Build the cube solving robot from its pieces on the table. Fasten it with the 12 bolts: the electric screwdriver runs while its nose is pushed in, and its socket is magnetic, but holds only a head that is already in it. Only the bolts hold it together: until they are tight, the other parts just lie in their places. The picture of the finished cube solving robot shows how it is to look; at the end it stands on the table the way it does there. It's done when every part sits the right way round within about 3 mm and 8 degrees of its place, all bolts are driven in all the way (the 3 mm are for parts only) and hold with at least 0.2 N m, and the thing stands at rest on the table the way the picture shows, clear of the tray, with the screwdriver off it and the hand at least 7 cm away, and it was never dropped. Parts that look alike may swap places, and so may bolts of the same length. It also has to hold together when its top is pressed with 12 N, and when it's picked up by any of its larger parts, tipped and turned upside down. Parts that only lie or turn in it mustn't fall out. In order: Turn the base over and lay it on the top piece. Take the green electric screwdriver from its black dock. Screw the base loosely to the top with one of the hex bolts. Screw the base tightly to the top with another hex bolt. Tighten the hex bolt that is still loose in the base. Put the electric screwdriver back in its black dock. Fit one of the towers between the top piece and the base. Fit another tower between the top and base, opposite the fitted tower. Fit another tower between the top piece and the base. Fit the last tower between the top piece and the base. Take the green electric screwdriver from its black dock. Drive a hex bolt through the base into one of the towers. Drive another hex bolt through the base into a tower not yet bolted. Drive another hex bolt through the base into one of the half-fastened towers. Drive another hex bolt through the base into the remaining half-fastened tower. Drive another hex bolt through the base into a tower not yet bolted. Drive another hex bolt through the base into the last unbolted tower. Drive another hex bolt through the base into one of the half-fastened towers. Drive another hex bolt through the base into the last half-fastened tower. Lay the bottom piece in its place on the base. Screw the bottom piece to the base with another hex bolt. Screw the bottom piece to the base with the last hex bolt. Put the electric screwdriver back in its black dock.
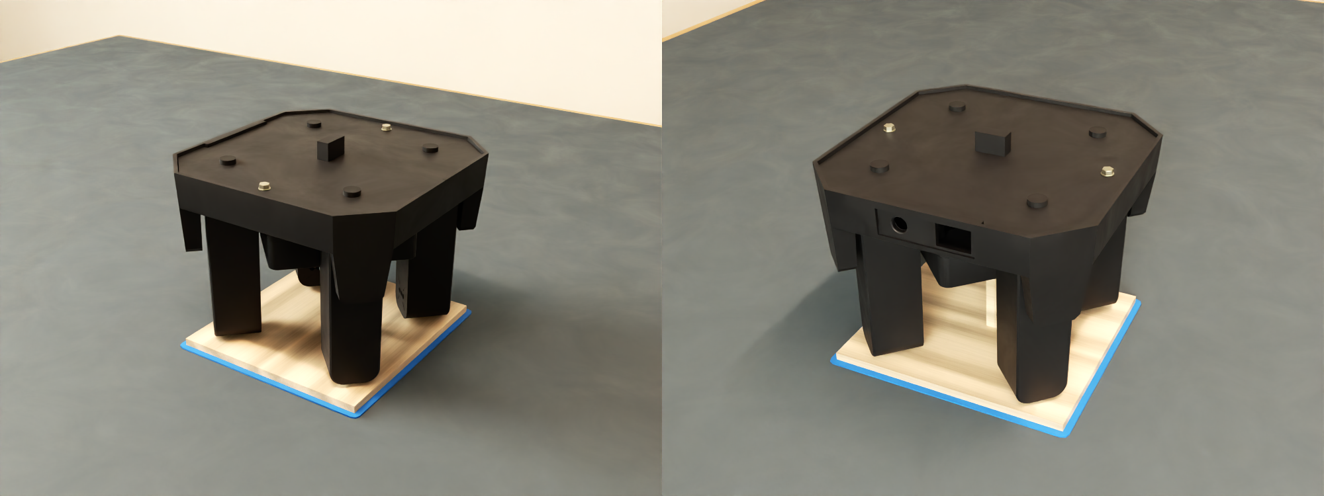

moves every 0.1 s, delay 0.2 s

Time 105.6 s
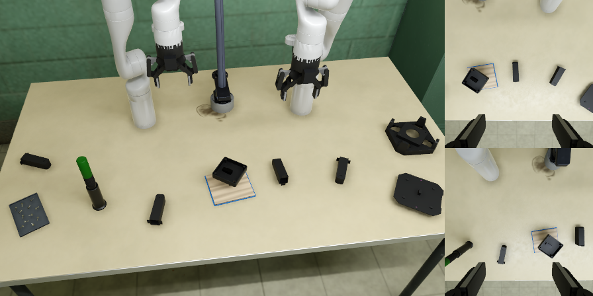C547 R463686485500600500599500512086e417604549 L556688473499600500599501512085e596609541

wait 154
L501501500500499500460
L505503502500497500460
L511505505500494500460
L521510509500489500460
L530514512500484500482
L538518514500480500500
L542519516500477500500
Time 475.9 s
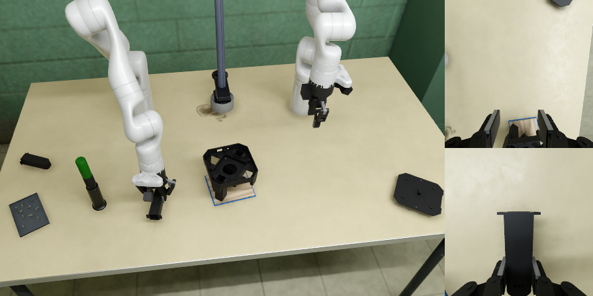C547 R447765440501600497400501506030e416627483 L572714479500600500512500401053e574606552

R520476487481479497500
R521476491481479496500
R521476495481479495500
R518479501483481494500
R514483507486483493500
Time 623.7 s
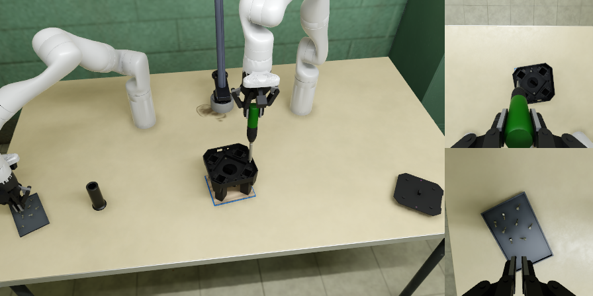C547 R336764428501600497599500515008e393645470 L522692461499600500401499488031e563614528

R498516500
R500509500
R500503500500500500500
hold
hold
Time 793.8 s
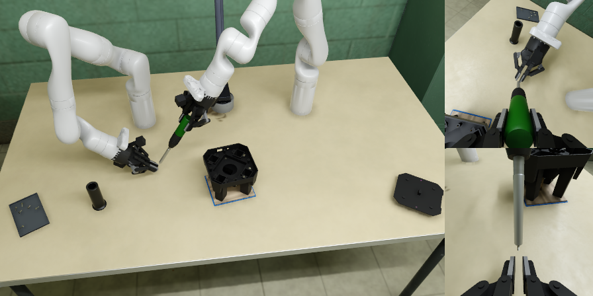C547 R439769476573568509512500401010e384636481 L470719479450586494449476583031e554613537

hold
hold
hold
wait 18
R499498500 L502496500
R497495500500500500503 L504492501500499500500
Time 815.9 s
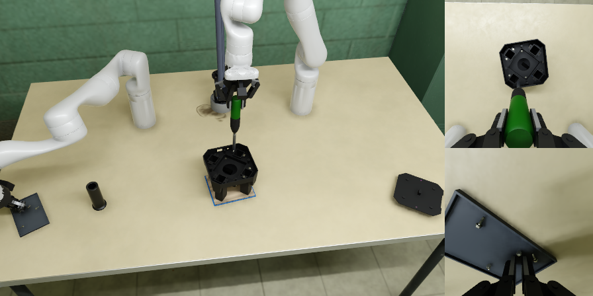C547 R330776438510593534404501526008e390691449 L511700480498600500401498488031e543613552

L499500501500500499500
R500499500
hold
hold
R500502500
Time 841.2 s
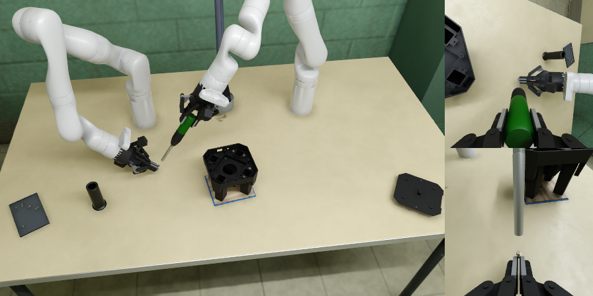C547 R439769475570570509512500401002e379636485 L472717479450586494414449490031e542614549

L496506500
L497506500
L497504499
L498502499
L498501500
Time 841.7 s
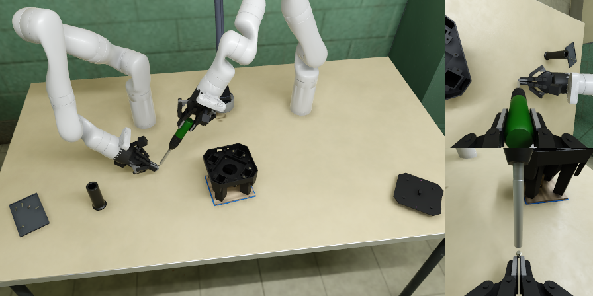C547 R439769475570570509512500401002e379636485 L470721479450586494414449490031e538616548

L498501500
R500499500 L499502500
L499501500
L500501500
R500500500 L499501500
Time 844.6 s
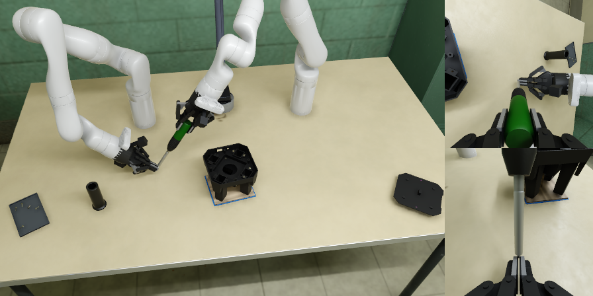C547 R439769475570571509512500401002e379635485 L469723478449586494415449490031e537617547

R499497500499500511500
R499497501499500512500 L499500500
R498496501499500514500
R499497500499500511500 L499499500498504500500
L500500500494508500500
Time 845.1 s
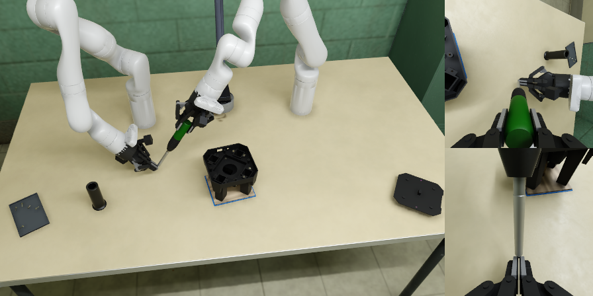C547 R439768476557582507512500401002e391626490 L468723478450586494414449490031e537617547

L499500500491515499500
L500500499488520499500
L500500499487523499500
L500501500486524499500
L499500500486524498500
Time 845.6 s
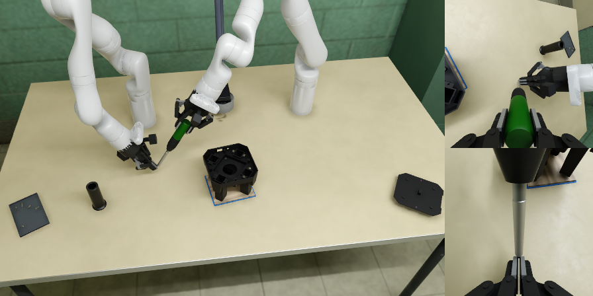C547 R438768476549587506511500401002e399622493 L468723478450586494414451514031e538617545

L500500500486524499500e502500498
L501500500486524499500
L500500500486524499500
L500500500487521499500
R500499500 L500501500489518499500
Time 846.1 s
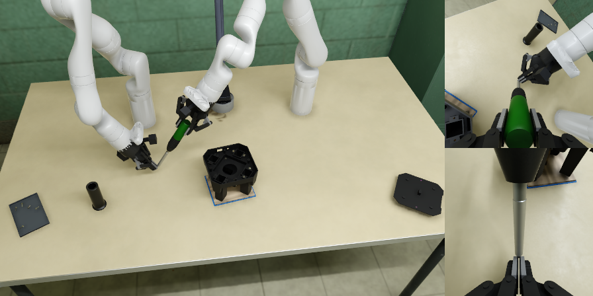C547 R438768476549587506511500401002e399622493 L468723478449586495431463562031e540616543

L500498500493512500500
R500501500 L500497500
R500500500 L500500500502497501500
L500500500
hold
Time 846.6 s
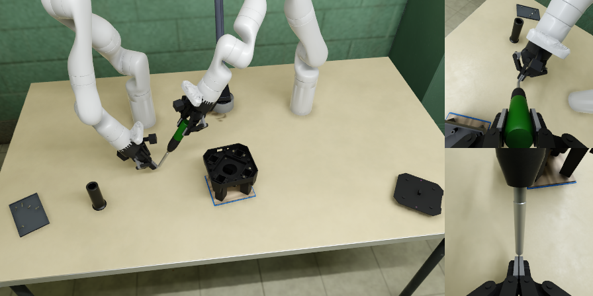C547 R438767476549587506511500401000e399622493 L468724478450586494450476583031e542616542

hold
hold
L500499500499500500500
hold
L500499501500500500500
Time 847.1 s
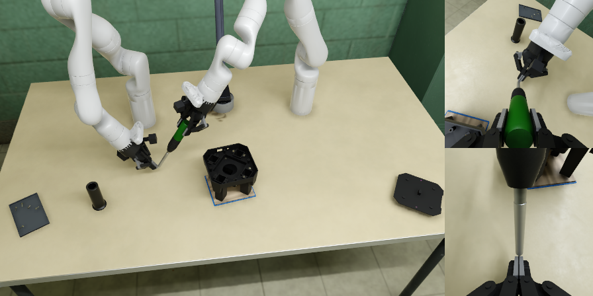C547 R438767476549587506512500401000e399622493 L468724478449586495447474581031e542616542

hold
R500500500500500500514
R500500500500500500509 L500499499
L500499499499501500500
L500498500498502500500
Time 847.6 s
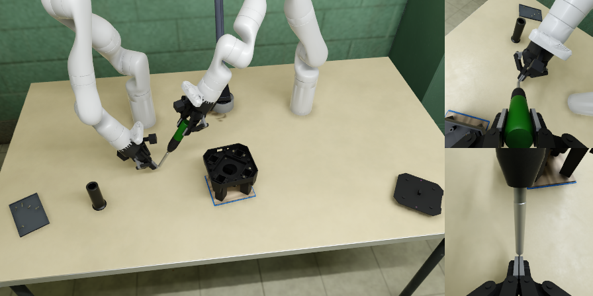C547 R438767476549587506512500401000e399622493 L468724478450586494447475581031e542616542

L500498500498502501500
hold
L501499499500500500500
L500499500
hold
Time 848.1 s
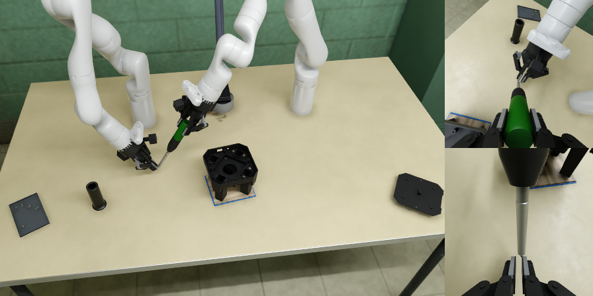C547 R438767476549587506512500401008e399622493 L468723478450586493449476583031e542616543

hold
hold
hold
hold
hold
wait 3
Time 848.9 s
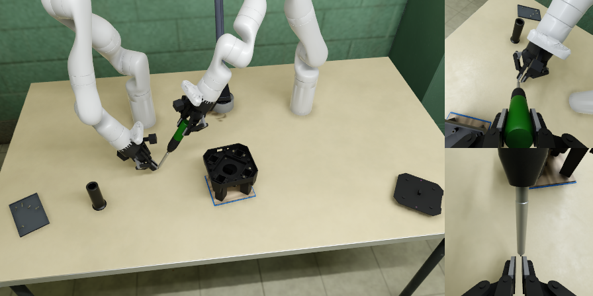C547 R438767476549587506512500401008e399622493 L468723478450586494449477583031e542616543

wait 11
R500500500500500500505
hold
L501498500
hold
R500500500500500500505
R500500500500500500505
R500500500500500500505
R500500500500500500497
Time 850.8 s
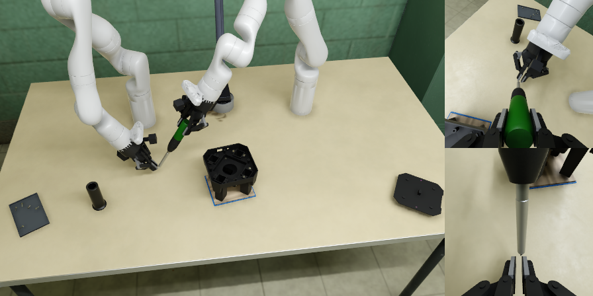C547 R438767476549587506511500401008e399622493 L468723478450586494449477583031e542616543

hold
hold
hold
hold
hold
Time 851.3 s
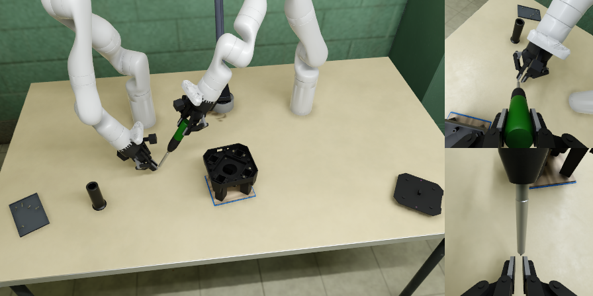C547 R438767476549587506511500401010e399622493 L468723478450586494449477583031e542616543

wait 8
L500498500
R499501500500500499500 L501496500
R500501499500500495500 L503493500
R500502499501500490500 L504492500
R500502500501500487500 L504493500
R501503500501500486500 L503494500
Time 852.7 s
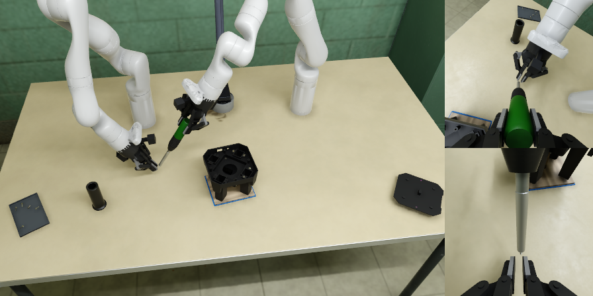C547 R438768475553585506512500401010e397623492 L469721478450586494449477583031e543615543

R501502500501500487500 L502494500
R501502500502500489500 L501496500
R500501500501500493500
L500499500
hold
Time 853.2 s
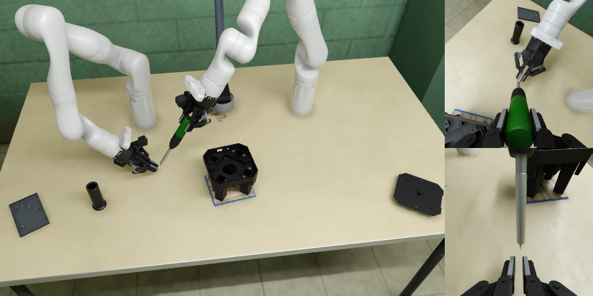C547 R439769475570571509512501401010e381634486 L470719478450586494449477583031e545614544

hold
hold
hold
hold
hold
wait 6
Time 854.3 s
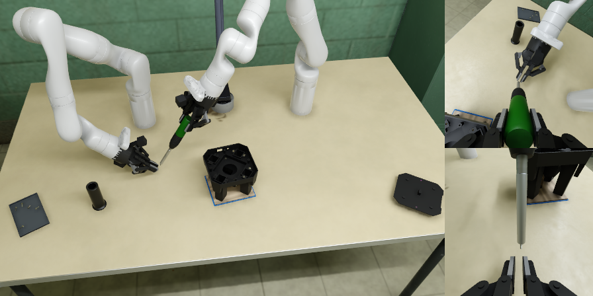C547 R439769476571570509512500401010e379635485 L470719478450586494449477583031e545614544

hold
hold
hold
hold
hold
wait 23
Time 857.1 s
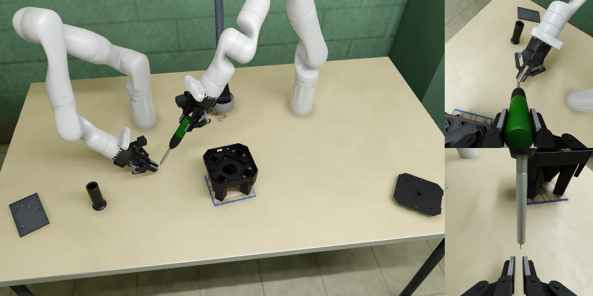C547 R439769476571570509512500401010e379635485 L470719478450586494449477583031e545614544

hold
hold
hold
hold
hold
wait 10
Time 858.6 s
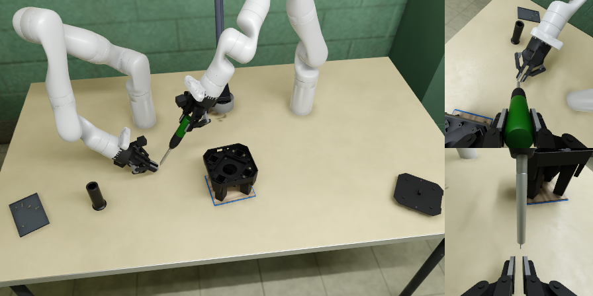C547 R439769476571570509512500401010e379635485 L470719478450586494449477583031e545614544

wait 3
L501498500
R498497500 L502495500
R495493499500500500503 L505490500500499500500
R488485497500502501500 L508483497501496498500
R483480497500505502500 L511477494501492497500
R479481495500508504496 L512473490501488495500e498497515
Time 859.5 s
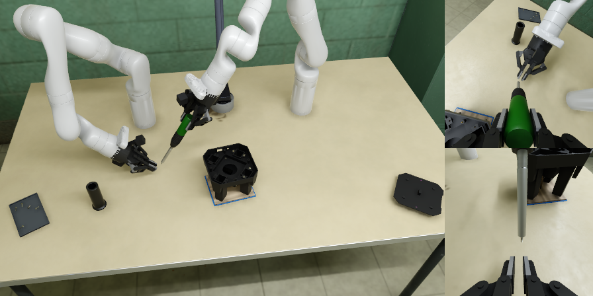C547 R437767475571570508511500401014e379634486 L472717478451587493448477582031e546614545

R478485494501509505500 L513474488502486494500
R476486492501511505500 L513475488502485493500
R472488491501514506500 L514475485502484493500
R468489490501517508500 L514475483503483493500
R466490489501518509500 L516476481504481492500
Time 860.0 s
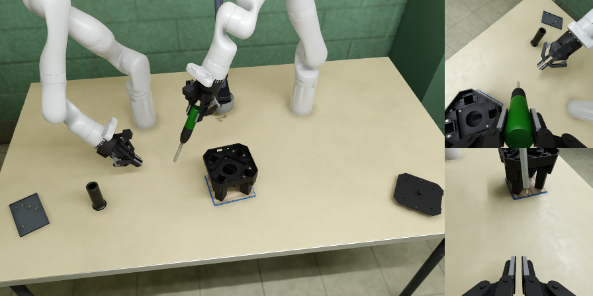C547 R425757472565576497494501400008e384624498 L479703473463592486428481566031e545613551

R464492488502519509500 L519476479505479491500
R461494487503520509500 L522476476506477491500
R460495486504521509500 L524481473507477492500
R458496485505521509500 L523486472508478493500
R457498485506522509500e523496495 L523492471508478493500
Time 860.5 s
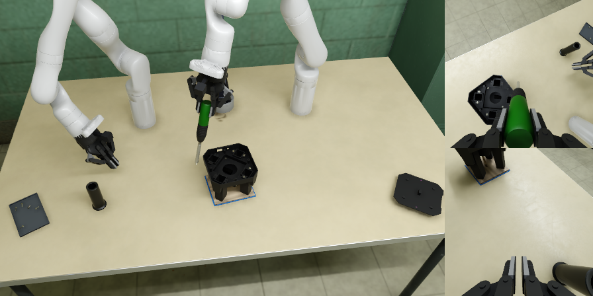C547 R406753465548585480460501409008e391616509 L489690462483597485406489533031e537617546

R454500486507523510500e528500484 L523499472508478494500
R452501487508524509500e529504476 L522505475508480495500
R451503488509525508500e527510468 L516510481506485496500
R451505488510525508500e528517459 L510511488504491498500
R450508487511526507500e528527448 L503509495
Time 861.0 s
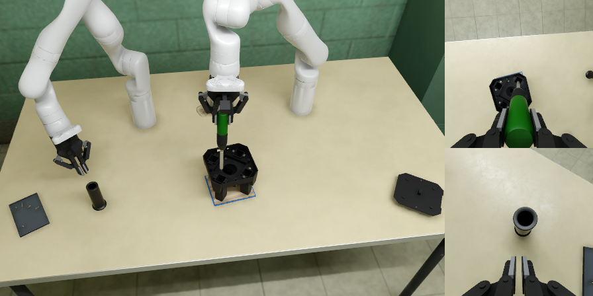C547 R381752457524594476425502434008e403615505 L501688449498600497400498494031e530630523

R450511486512526506500e526539438 L502505498
R451514486512526505500e521552433
R454516486512525504500e514563433
R455519487512524502500e502571437
R458522489511522501500e491573447
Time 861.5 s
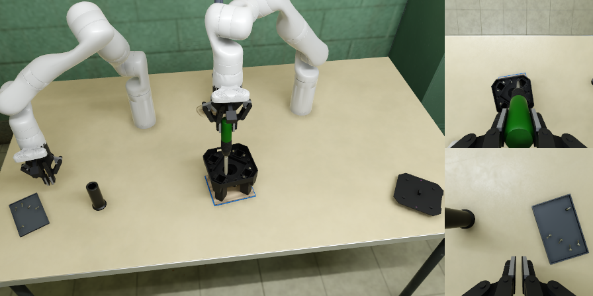C547 R355757450504599489403502478008e416632477 L503692447499600499401499488031e530633518

R465525493510519500500 L500500500
R474526495507515500500
R484524496504509500500
R492520498502504500500
R497514499501502500500
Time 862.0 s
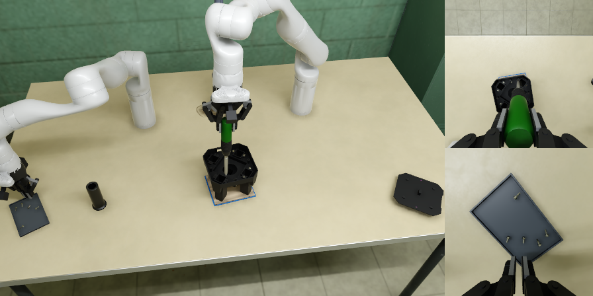C547 R337768444501600506401501513008e411663454 L503692447499600499401499489031e530633518

R499509499
R500504499
hold
hold
hold
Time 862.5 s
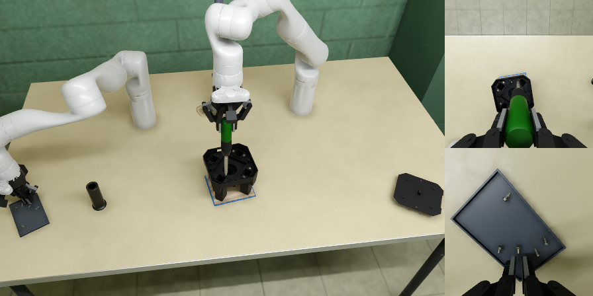C547 R336773444502600507401501515008e408669452 L503692447499600499401499489031e530633518

hold
hold
hold
hold
hold
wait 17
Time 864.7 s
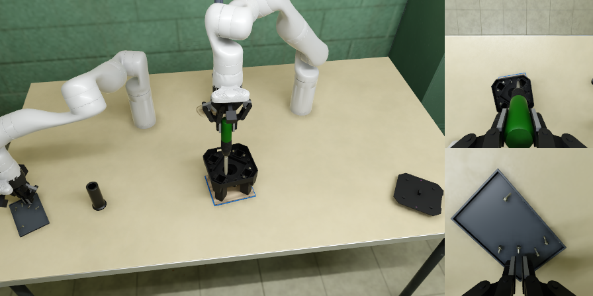C547 R336773444502600507401501515008e408669452 L503692447499600499401499489031e530633518

hold
hold
hold
hold
hold
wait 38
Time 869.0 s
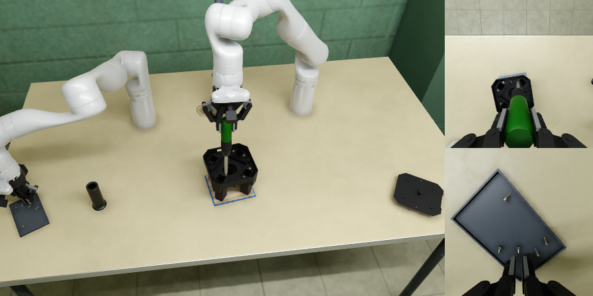C547 R336773444502600507401501515008e408669452 L503692447499600499401499489031e530633518

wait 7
R500500500500499500500
R500500498501495500500 L500502500
R500499496501490500500 L501505500
R500498494502482500500 L501508500
R500496492503475500500 L501509500
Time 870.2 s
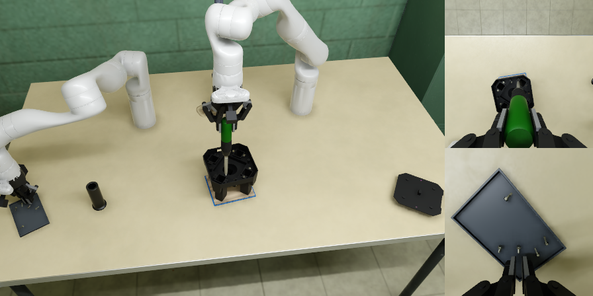C547 R336773443501600507401501512008e408669452 L503692447499600499401499489031e530633518

R500495489504470501500e507501499 L501508500
R499496489504467501500 L500507500
R499497488504466501500e506493502 L500504500
R498496489504466502500 L500503500
R499495488503467503500 L500502500
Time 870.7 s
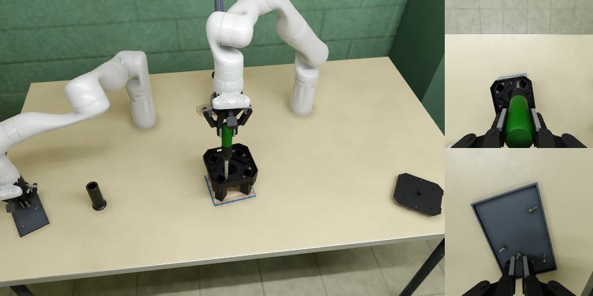C547 R336772439496599512406500466008e410668452 L503697447499600499401499488031e529633520

R499496490503468503500 L500502500
R499496490503469503500
R499497490502470503500 L501500500
R500497489501470504500 L500500500
R500495489501471504500 L500500500
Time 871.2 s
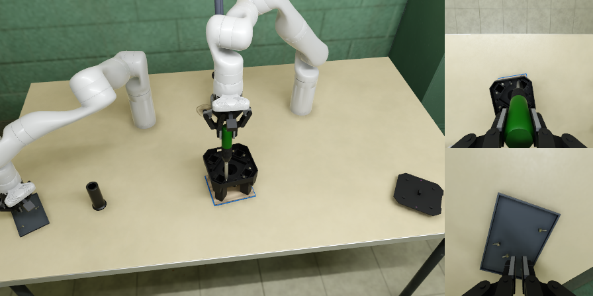C547 R335770433484598512443501418008e415664454 L503699447499600499401499489031e528633520

R500496490501471504500 L500500500
R499496490501472504500 L500501500
R500497490500474503500
R500497491500475503500 L500500500
R499496492499476503500
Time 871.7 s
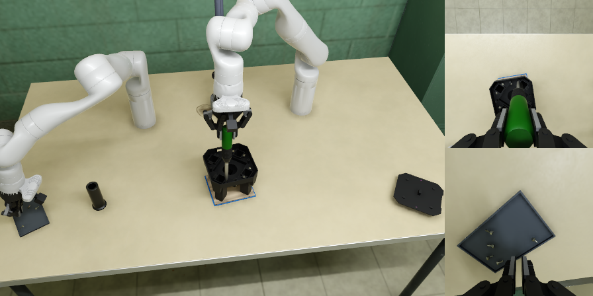C547 R334768428473596502494500400008e419656458 L503699446499600499401499489031e528633520

R500497492499476503500e488479515 L500500500
R500497492499477503500
R500500492499478503500 L500500500
R500503492498479502500 L501500500
R499508494499482502500 L501500500
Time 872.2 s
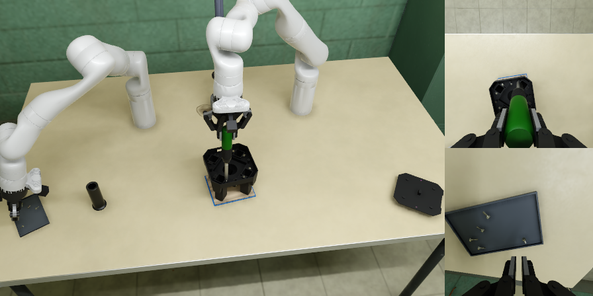C547 R334767423470595488539501408008e415646464 L503700447499600499401499489031e528633521

R499511497499489501500
R501513497499494500500 L500499500500500499500
R499511500
R500508500
R500504499
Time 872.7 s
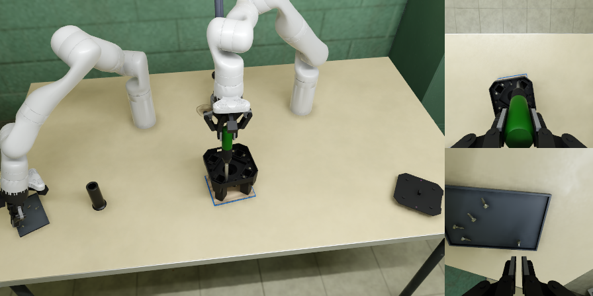C547 R334771420472593478562500422008e405642468 L503700447499600499401499489031e528633521

hold
hold
R500499500
hold
hold
hold
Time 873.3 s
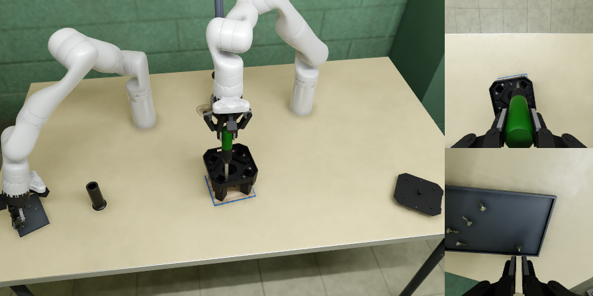C547 R334773420472593478563500422008e404643468 L503700446499600499401499489031e528633521

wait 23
R500501500
R500502500 L500500500
R499503500
R499504500 L500501500
R499505500
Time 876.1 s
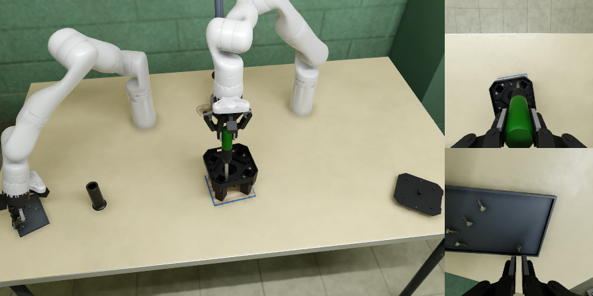C547 R334774420472593478563500422008e404644467 L503700446499600499401499489031e528633521

R500506499 L499500499
R500505499 L498499499
R500503500
R500502500 L500499500
R500502501 L501500501
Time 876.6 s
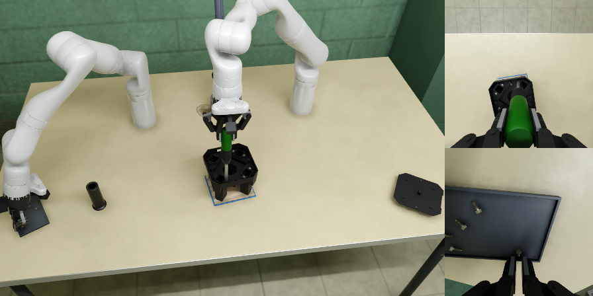C547 R333776419472593478563500422008e403645466 L503701446500600500401499488031e528634520

hold
R499503501 L501500500
L501500500
hold
hold
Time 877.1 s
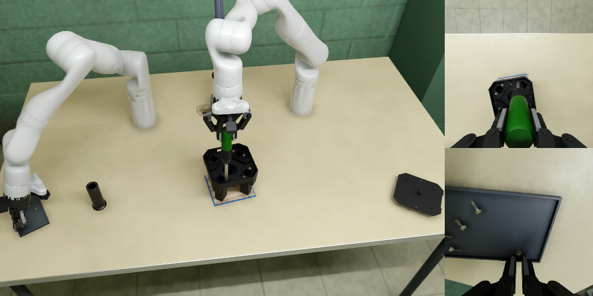C547 R333776419472593478563500422008e403645466 L503701446499600499401499489031e528633521

hold
R500503500500500500492
hold
hold
hold
hold
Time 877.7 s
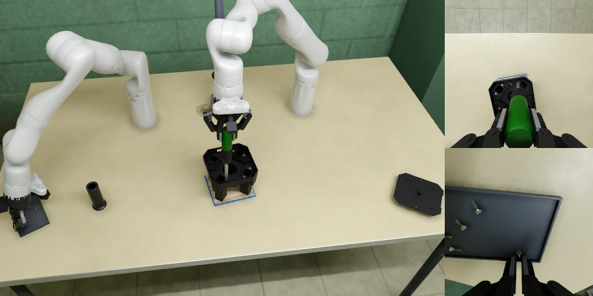C547 R333776420472593478563500422000e403645467 L503701446499600499401499489031e528633521

hold
R500500500500500500500 L500499500
hold
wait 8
R500500500500500500514
R500500500500500500509 L500500500
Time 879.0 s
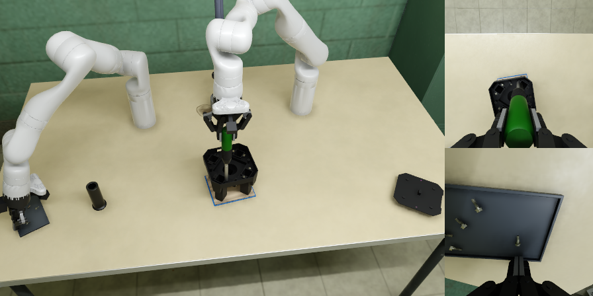C547 R333776419472593477563500422000e403645467 L503701446499600499401499489031e528633521

hold
L501500500
hold
hold
L500501500
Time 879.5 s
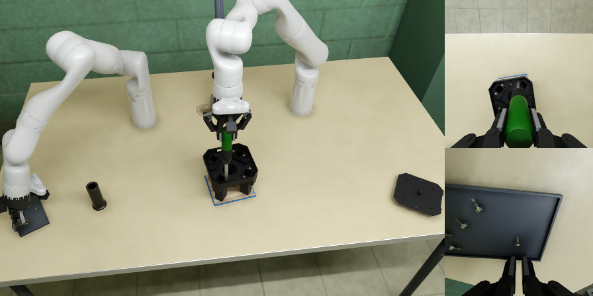C547 R333776419472593477563500422008e403645467 L503701446499600499401499489031e528633521

hold
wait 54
L500502500
L500504500
L500505500
R500500500 L500505500
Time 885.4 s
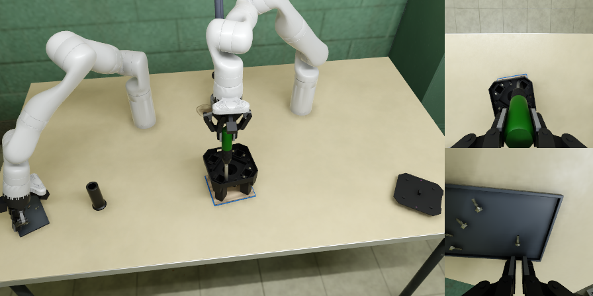C547 R333776419472593477563500422008e403645467 L503701446499600499401499489031e528633521

R500497500
R499493499
R498488498500502500500
R496485497500505500500
R494485494501510499500 L500504500
